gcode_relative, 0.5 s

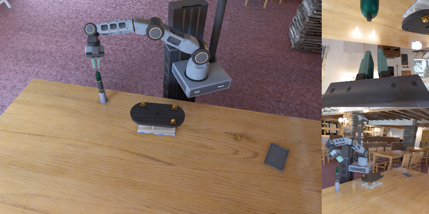R 27 -609 306, 67 -11 -74, 2 99 -13, 12. Base. Camera 1112 -624 1088, -64 23 -73, 33 94 1

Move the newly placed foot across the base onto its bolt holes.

G91 G1 X57.7 Y24.3 Z-42.8 A8.7 B9.5 C-4.6 S18.1
